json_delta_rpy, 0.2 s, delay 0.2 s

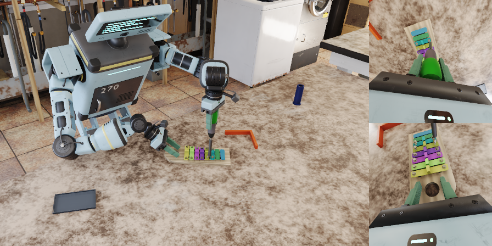R 528 40 27, 51 59 -63, 76 -65 0, 48. L 647 124 194, 1 0 -100, 33 -94 0, 38. Base. Camera 1486 -697 915, -66 54 -53, 62 79 3

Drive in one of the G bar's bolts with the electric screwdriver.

{"left": {"position": {"x": 4.8, "y": 4.8, "z": -1.8}, "rotation": {"roll": -2.2, "pitch": 2.2, "yaw": -4.0}, "grip": 0.25}}
